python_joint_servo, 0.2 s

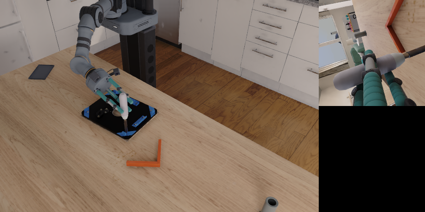R joints -43 9 76 57 84 64 -90, 572 661 926, -1 96 -27, 50 -23 -83, 45. Torso joints 728. Base. Camera 1112 1354 1651, -56 -53 -64, -68 73 0
arm.servo_j([-0.755, 0.164, 1.325, 1.003, 1.469, 1.126, -1.564])
arm.gripper.move(0.045)
torso.move(0.728)
base.move(0.000, 0.000, 0.000)

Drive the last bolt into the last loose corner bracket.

arm.servo_j([-0.756, 0.165, 1.331, 0.999, 1.472, 1.127, -1.569])
arm.gripper.move(0.030)
